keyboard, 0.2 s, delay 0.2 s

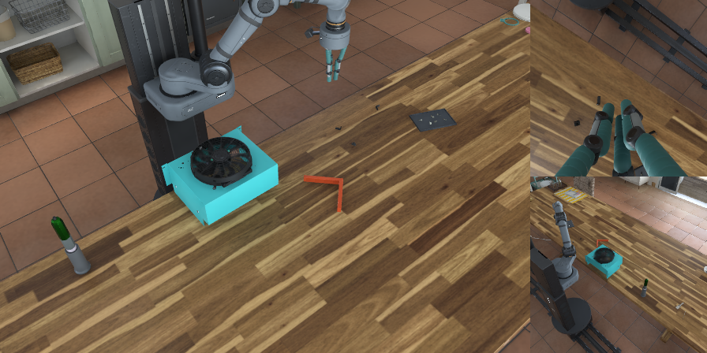R 199 1016 1458, 0 100 1, -38 -1 93, 13. Base. Camera 1205, -3 72 69, 100 4 0

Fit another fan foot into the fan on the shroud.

> d14 f29 s26 z8
